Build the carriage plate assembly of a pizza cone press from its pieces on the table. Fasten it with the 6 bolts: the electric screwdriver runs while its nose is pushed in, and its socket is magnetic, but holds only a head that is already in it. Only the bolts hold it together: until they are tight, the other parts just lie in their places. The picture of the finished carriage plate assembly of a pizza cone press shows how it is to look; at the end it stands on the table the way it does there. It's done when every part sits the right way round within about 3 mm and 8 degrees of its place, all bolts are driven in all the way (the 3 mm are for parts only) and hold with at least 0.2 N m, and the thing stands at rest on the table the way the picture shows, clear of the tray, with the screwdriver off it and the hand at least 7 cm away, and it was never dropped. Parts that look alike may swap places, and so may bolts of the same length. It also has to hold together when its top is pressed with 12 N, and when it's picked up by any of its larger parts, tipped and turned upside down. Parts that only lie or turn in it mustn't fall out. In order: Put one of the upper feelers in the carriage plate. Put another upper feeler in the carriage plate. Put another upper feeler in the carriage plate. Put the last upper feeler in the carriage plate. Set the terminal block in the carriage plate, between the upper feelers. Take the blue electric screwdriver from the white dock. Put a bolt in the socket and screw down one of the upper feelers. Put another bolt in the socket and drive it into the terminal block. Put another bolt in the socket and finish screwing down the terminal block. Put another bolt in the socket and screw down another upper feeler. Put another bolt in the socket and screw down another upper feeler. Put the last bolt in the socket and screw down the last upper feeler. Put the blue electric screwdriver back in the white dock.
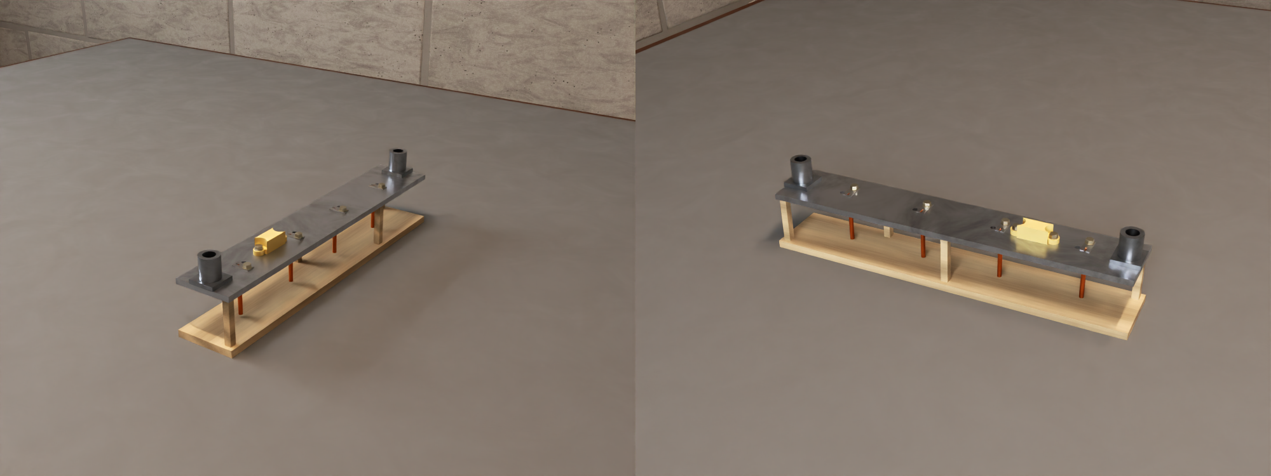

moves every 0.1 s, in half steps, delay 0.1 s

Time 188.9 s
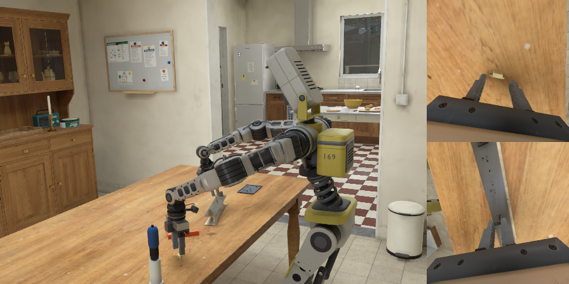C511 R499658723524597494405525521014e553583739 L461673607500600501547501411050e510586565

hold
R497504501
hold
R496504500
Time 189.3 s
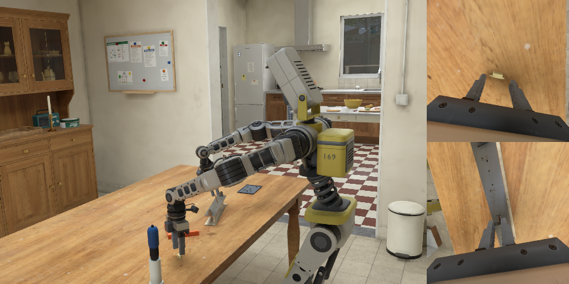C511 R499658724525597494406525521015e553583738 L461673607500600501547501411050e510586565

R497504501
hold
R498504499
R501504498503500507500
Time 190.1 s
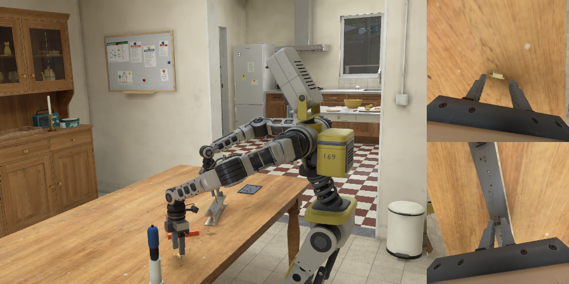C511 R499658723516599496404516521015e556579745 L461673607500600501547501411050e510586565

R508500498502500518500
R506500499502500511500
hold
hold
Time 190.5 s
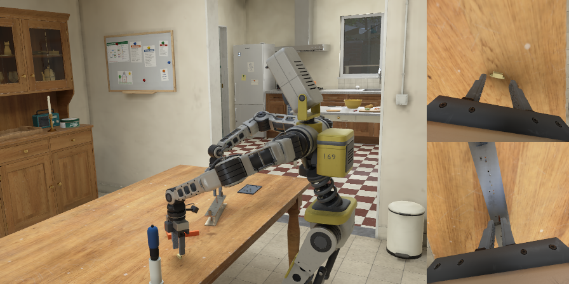C511 R501658723499600500402499521014e561573752 L461673607500600501547501411050e510586565

hold
hold
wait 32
R503502499
R503504499
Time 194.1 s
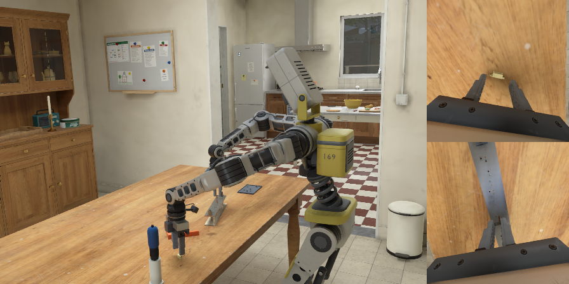C511 R501658723499600500402499521014e560573752 L461673607500600501547501411050e510586565

R502508501
R502510501
R500512500
R500512500
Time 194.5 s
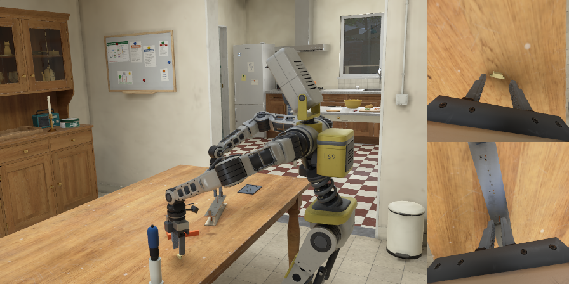C511 R501659723499600500402499521015e560574752 L461673607500600501547501411050e510586565

R500512500
R500510500
R500510500
R499512502
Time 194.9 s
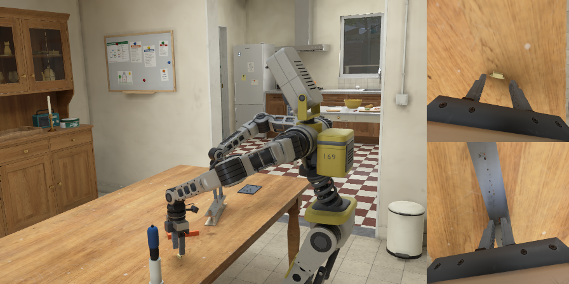C511 R501662723499600500402499521014e560576751 L461673607500600501547501411050e510586565

R499512502
R500510500
R500510500
R500512500
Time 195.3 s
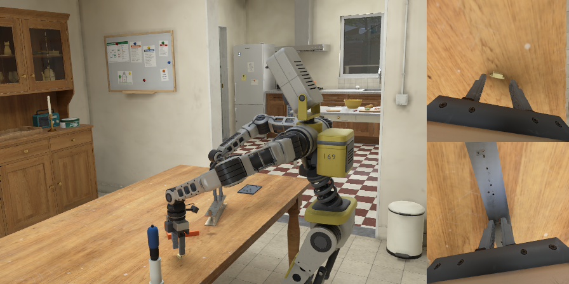C511 R501664723499600500402500521014e560577751 L461673607500600501547501411050e510586565

R500512500
R500510500
R500508500
hold
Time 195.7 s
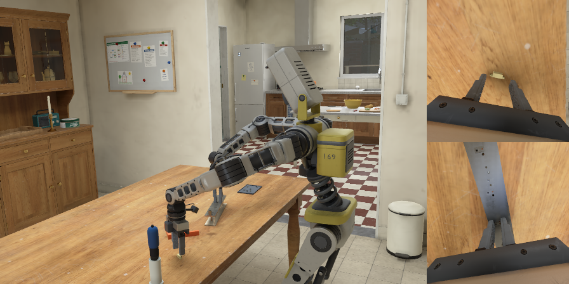C511 R501667723499600500402499521014e559579750 L461673607500600501547501411050e510586565

hold
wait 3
R500502500500500500514
R500502500500500500506
hold
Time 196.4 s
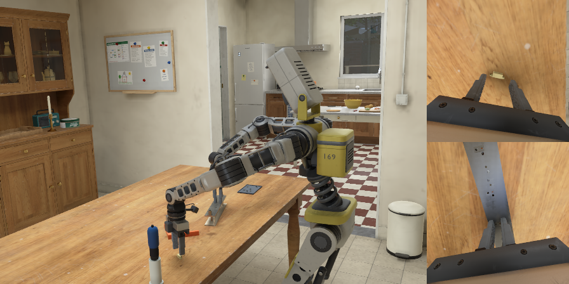C511 R501667723499600500402499521021e559579750 L461673607500600501547501411050e510586565

R500502500
R500500500
R500488500
R500474500
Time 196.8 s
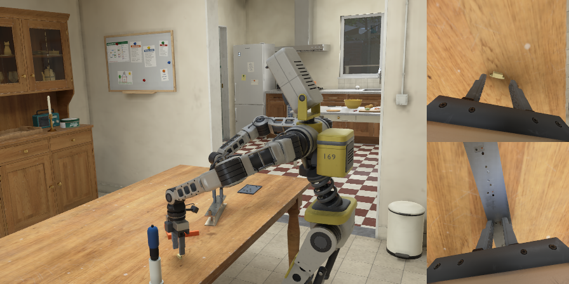C511 R501667723500600500402500521020e559579750 L461673607500600501547501411050e510586565

R498468499
R498472499
R499484502
R499494502
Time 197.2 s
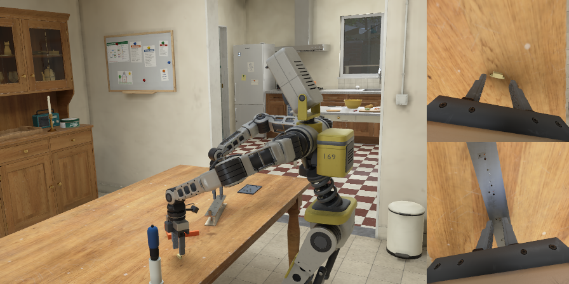C511 R501662723499600500402499521020e560576751 L461673607500600501547501411050e510586565

R500498500
hold
hold
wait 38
L500506500
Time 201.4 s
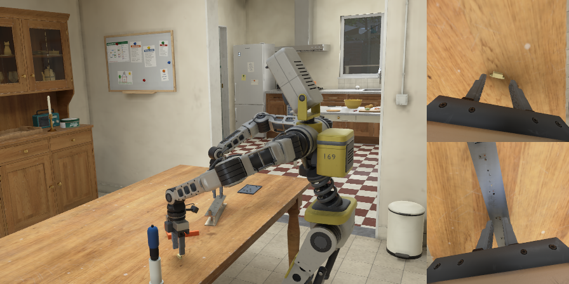C511 R501661723499600500402499521020e560575751 L461673607500600501547501411050e510586565

L499516502
L499526502
L502532501
L502526501
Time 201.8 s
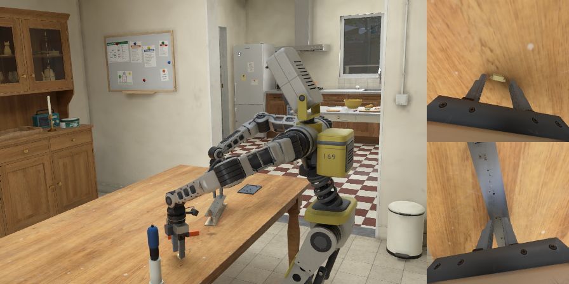C511 R501661723499600500402499521020e560575751 L461677608500600501547501411050e509587566

L499516502
hold
hold
L500502500500500500460
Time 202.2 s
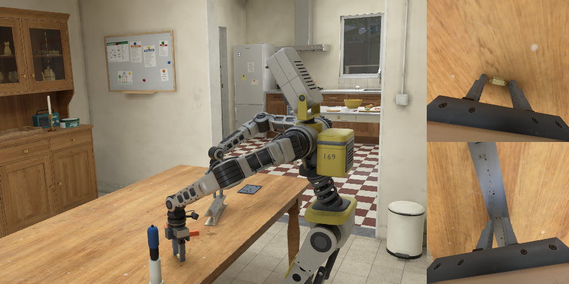C511 R501661723499600500402499521020e560575751 L461680608500600500546501411050e509588567

L500502500500500500460
L500502500500500500460
L500502500500500500490
L500502500500500500490
L500502500500500500490
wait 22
R500500500500500500505
R503498499499498502500 L500496500
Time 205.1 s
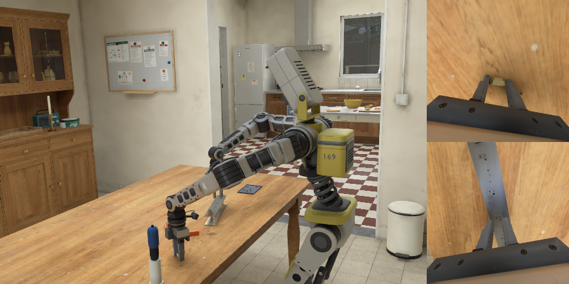C511 R501661723499600500402499521020e560575751 L461680608500600500547501411035e509588567

R506494499498496503497 L500490500
R510488495496492507500 L501478506
R515484491493488510500 L507470512501498498500
R521482490491484513500 L519464526503498495500
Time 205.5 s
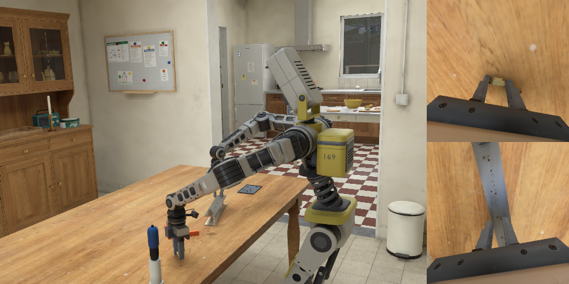C511 R502659722497600498402497518022e562574754 L461677608500600501547501411035e509588567

R525476487489480517500e534472536 L530462546507500490500
R528474487491480518500 L543464566509498487500
R528474490492480519500 L554468582511498483500
R529476488492480519500 L558472590512498482500
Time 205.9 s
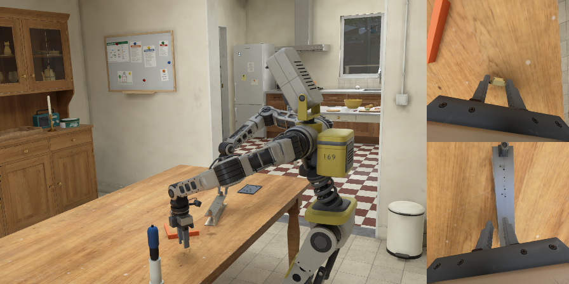C511 R507655720487599491401488507022e569568761 L466671615505600504547501412035e509586566

R528476487492480519500 L560476591512496482500
R528474487492480519500 L559476589512496482500e480498527
R526474489492480519500 L558472587512498482500
R526474489494480520500 L557470589512498482500
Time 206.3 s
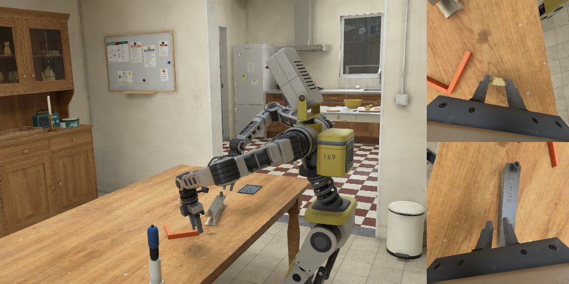C511 R514649717473595482405471491022e578565768 L480664637519597514550502414035e505587572

R526474489496480521500 L557472589512496482500
R526472489496482521500 L557474592512496482500
R526472489496482521500 L559476593512498482500
R525474487496482521500 L562474592512498482500e477506550
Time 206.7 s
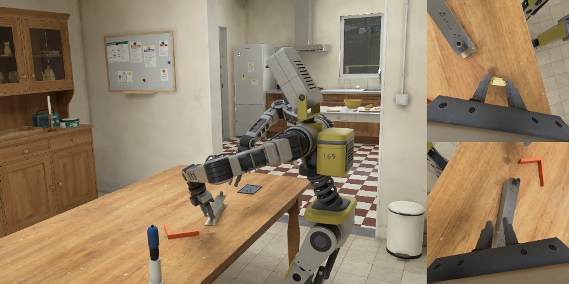C511 R519644715463589475411458480022e587563774 L491659654530593521552503415035e500588580

R526476486498482522500 L560470591512498482500
R528474487499482523500 L558468590512496482500
R529472488499482523500 L558470590512496482500
R526474489498484522500 L558470590512498482500
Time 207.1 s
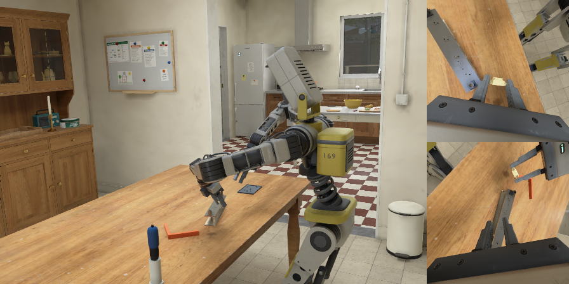C511 R525637711451581467425442469022e596563778 L506652677543585530554502416035e496590591

R522480488499486521500 L557472592512498482500e486512562
R511492486501488517500 L551476583509498482500
R499504483501492513500 L543478570508498484500
R488516482500496507500 L531482551508498488500
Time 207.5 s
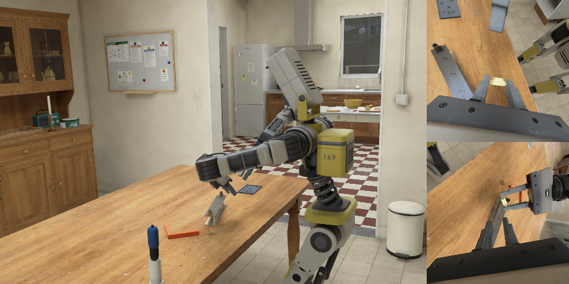C511 R530633709443572461439431461022e605567781 L519646696554576537556501417035e493593605

R480526483 L521490530
R483524486499500502500 L511494516502498497500
R489516491
R493508496
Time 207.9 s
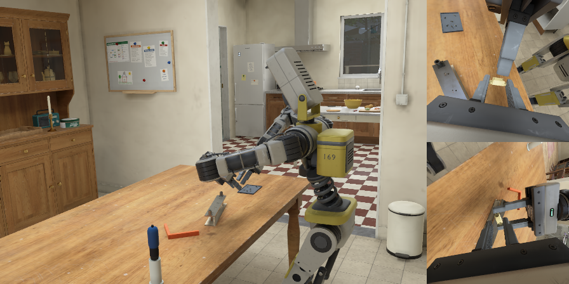C511 R527637705442570459442429460022e600573781 L524643704558571540557500418035e493595610

hold
hold
hold
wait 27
R498502499503494502500
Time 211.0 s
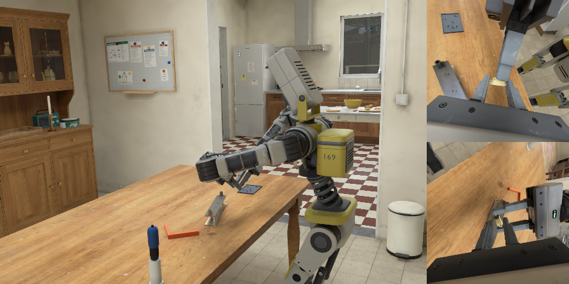C511 R526638705441570459442429460022e599574781 L524643704558571540557500418035e493595610

R493506496508490505500
R489510495512488508500
R487512494512488508500
R491510496508492505500
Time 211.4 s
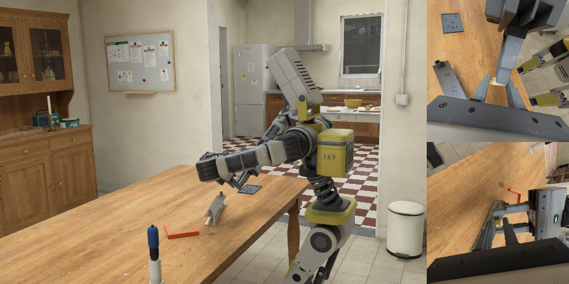C511 R525639704441570460447429453022e597574780 L524643704558571540557500418035e493595610

R494506498
hold
R498500499
R500500500500500500478
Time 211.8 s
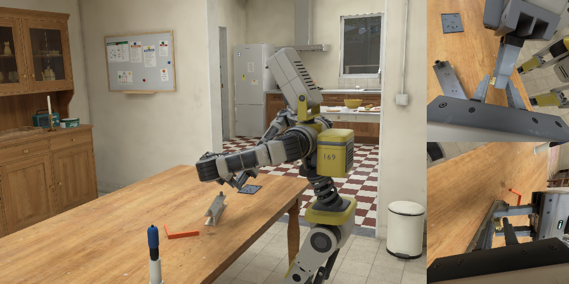C511 R523641703441570460450430449022e595575779 L524643704558571540557500418035e493595610

R500500500
hold
hold
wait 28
L500500500502500501514
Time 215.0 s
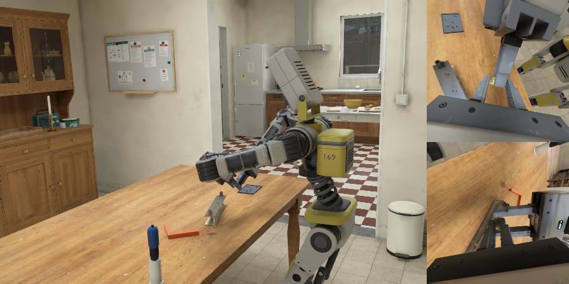C511 R523641703441570460450430449011e595575779 L524643704558571541557500418035e493595610

L500500500502500501511
hold
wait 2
L498498499
L496494495
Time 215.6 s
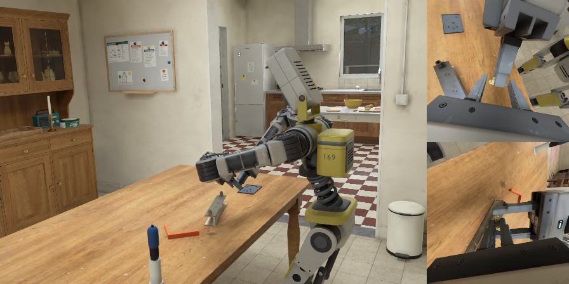C511 R523641703441570460451430449011e595575779 L524643704557571541557501418046e493595610

L488486490
L479480481497500501510
R503496502e500486500 L468476465494498501500
R502496504499502494500 L459474445493496503500
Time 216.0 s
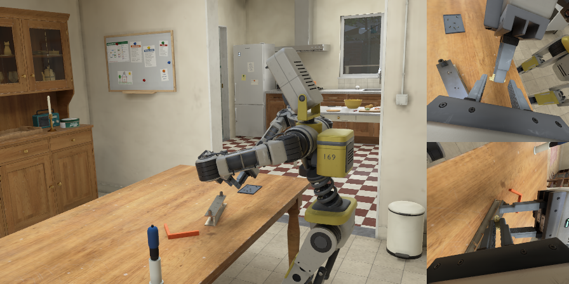C511 R523641703441570460451430449011e595575779 L522641702557571541557501418046e493594608

R493500503498510484500 L452478426490494505500
R483510501497518475500 L447486413486492507500
R468520498500528464500 L445488405485492509500
R454530497501536455500 L448488400485492509500
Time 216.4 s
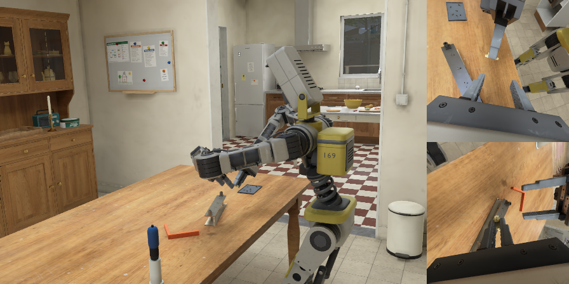C511 R522641704446576463440435454011e590569777 L511636687553576538561497421056e494588595

R444534495503544452500 L449490398483490508500
R441536492505548451500 L446492399482490510500
R443538492507550452500 L446492399484490511500
R445536493509552456500 L446492399485490509500
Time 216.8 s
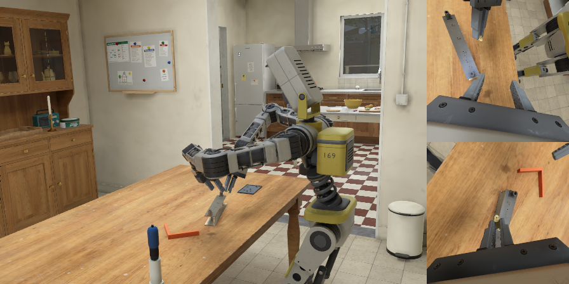C511 R510648703467592479410462477011e571566763 L499634665544584532567492426056e500583580

R448534492513550461500 L446492399485488509500
R452534493515544467500 L448492397484488511500
R463534495514534475500 L446492396485488512500
R475534498510524485500 L446490396485488512500
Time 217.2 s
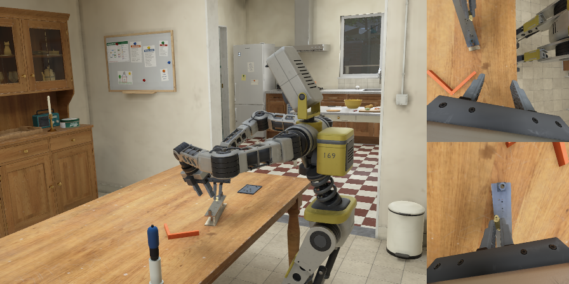C511 R499656701492600494401492510011e556573744 L488632642535590525574490434056e507580568

R487532499506514494500 L448490397486488510500
R494526501 L448488400486488510500
R499518502 L447490401485488512500
R499512502500500500500 L444492402485488512500
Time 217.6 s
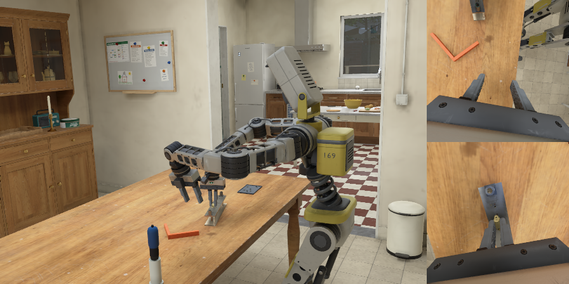C511 R495662701499600500402499522011e552580736 L478630622527594520580490441056e514579560

L444494402487488513500
L445494400487488513500
L446492396487488513500
L443492396489488514500
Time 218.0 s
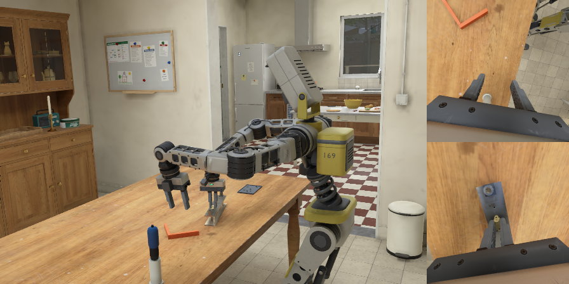C511 R495664701499600500402499522011e552581736 L464628598515598512587492451056e518578557

L443492396489488514500
L445492400490488512500
L451490411490488512500
L459492428491490511500
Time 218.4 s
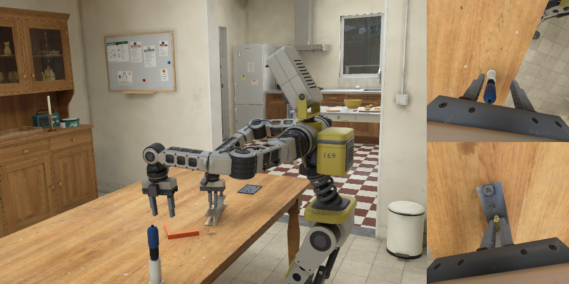C511 R495664701499600500402499522011e552581736 L452626575506600505591497459056e519578557

L470494450493494507500
L481498471497496505500
L490500489498498503500
hold
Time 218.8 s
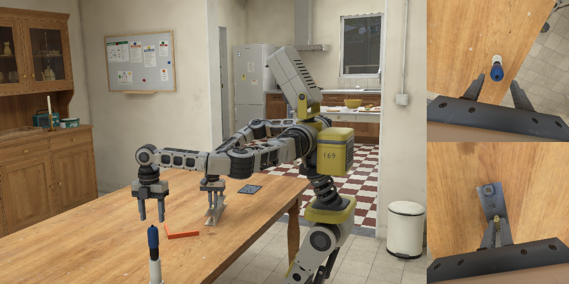C511 R495664701499600500402499522011e552581736 L446624563500600501594500465056e517578558

L499500502
hold
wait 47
R500502500
R501504498501500498500
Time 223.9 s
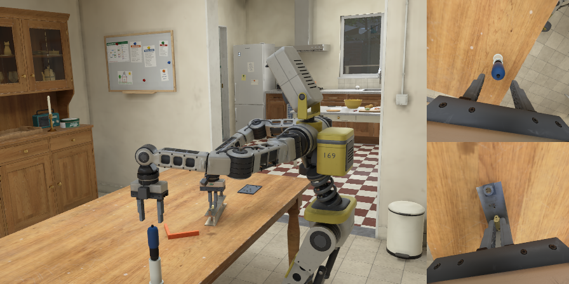C511 R495664701499600500402499522011e552581736 L445624563500600500594500465056e517578558

R501508498503500499500
R501510498
R500508500
R500506500
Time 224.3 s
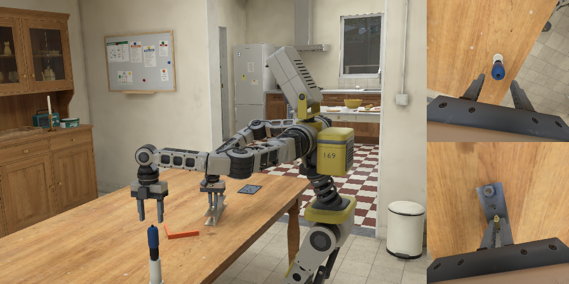C511 R495666701499600501402499522011e552581735 L445624563500600500594500465056e517578558

hold
R502502501501500498500
hold
hold
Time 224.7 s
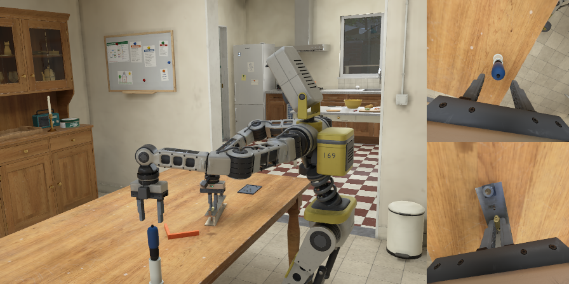C511 R495666701499600501402499522011e552582734 L445624563500600500594500465056e517578558

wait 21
R500502500500500500514
R500502500500500500507
hold
hold
